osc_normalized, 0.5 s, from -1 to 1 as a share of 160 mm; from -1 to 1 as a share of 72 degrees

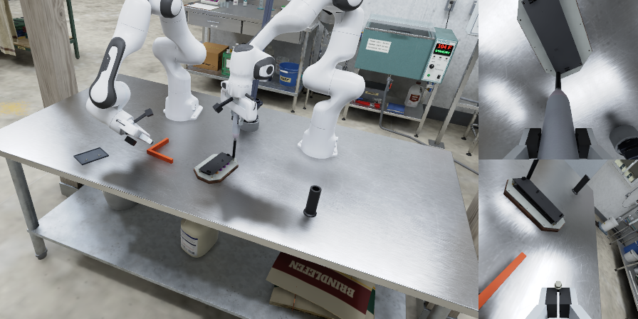R 505 -246 105, -1 93 -37, 76 24 60, 2. L 344 53 206, 1 0 -100, -57 -82 0, 32. Camera 1554 472 842, -80 -26 -54, -36 93 8

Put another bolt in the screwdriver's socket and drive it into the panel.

[-0.055, 0.208, 0.006, 0.114, 0.344, -0.105, 1.00, 0.000, 0.000, 0.000, 0.000, 0.000, 0.000, 1.00]
